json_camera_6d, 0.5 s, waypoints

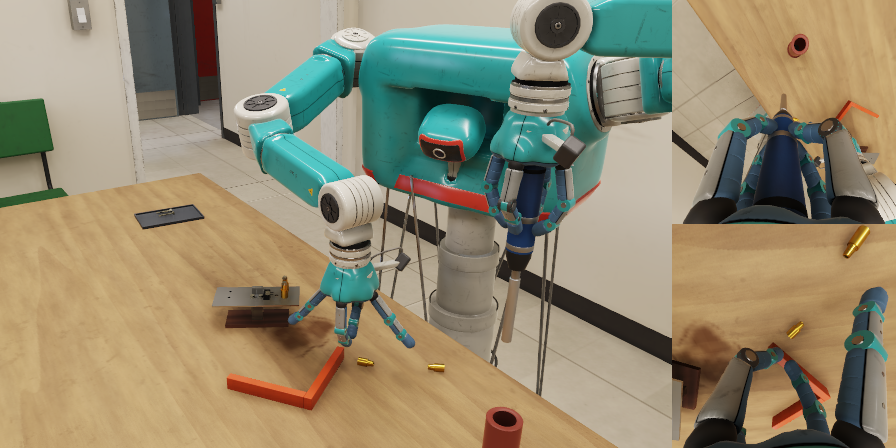R 20 168 911, 0 92 39, -35 36 -86, 7, tips 0 -10 123, 93 0 112, 0 10 123, -92 0 112. L 209 -2 680, -1 92 39, -65 29 -70, 22, tips 0 15 120, 18 0 121, 0 -20 122, -17 0 122. Base. Camera 1315, 1 -92 -38
{"right": {"position": [0.020, 0.168, 0.911], "rotation": [0.937, 0.135, -0.322, -0.349, 0.363, -0.864], "gripper": 0.007, "thumb": [0.000, -0.010, 0.123], "index": [0.093, 0.000, 0.112], "middle": [0.000, 0.010, 0.123], "ring": [-0.092, 0.000, 0.112]}, "left": {"position": [0.209, -0.002, 0.680], "rotation": [0.758, 0.257, -0.600, -0.653, 0.287, -0.701], "gripper": 0.022, "thumb": [0.000, 0.015, 0.120], "index": [0.018, 0.000, 0.121], "middle": [0.000, -0.020, 0.122], "ring": [-0.017, 0.000, 0.122]}, "base": [0.000, 0.000, 0.000]}

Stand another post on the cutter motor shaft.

{"right": {"position": [0.033, 0.165, 0.907], "rotation": [0.961, 0.112, -0.252, -0.276, 0.372, -0.887], "gripper": 0.026, "thumb": [0.000, -0.020, 0.123], "index": [0.096, 0.000, 0.109], "middle": [0.000, 0.020, 0.123], "ring": [-0.096, 0.000, 0.108]}, "left": {"position": [0.209, -0.003, 0.680], "rotation": [0.758, 0.257, -0.600, -0.653, 0.287, -0.701], "gripper": 0.007, "thumb": [0.000, -0.010, 0.100], "index": [-0.019, 0.001, 0.092], "middle": [0.002, 0.020, 0.089], "ring": [0.020, 0.001, 0.092]}, "base": [0.000, 0.000, 0.000]}
